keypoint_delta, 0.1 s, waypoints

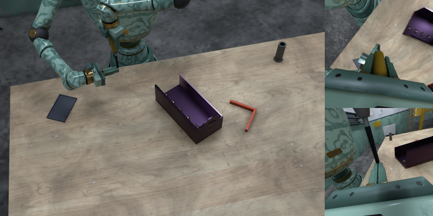R -262 1460 1277, 88 16 44, 45 -1 -89, 1. L -250 1304 1283, 0 100 0, 69 0 -73, 30. Base. Camera 1621, -2 81 58, 100 3 0

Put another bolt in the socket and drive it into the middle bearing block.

R499500500503500497499500505 L500498500478501522520501478 B500500500
